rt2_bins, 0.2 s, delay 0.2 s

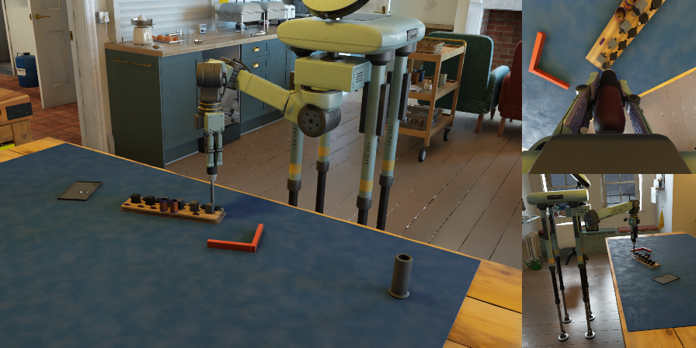R 553 -187 185, -2 0 -100, -55 -83 1, 30. Base. Camera 1696 678 707, -79 -48 -37, -53 85 2

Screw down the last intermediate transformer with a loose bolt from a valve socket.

0 128 127 136 128 128 128 254 128 128 128
